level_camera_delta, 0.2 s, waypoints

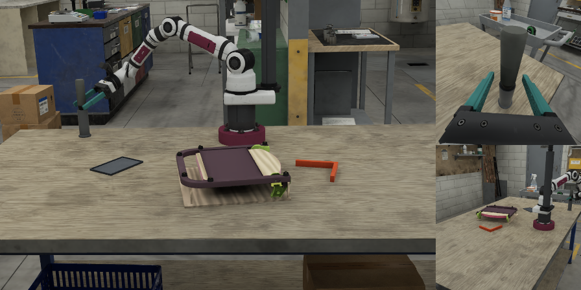R -532 512 2221, -70 42 -57, -63 0 78, 64. Camera 635, -1 29 96, 100 3 0

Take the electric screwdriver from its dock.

R497500498500500500500
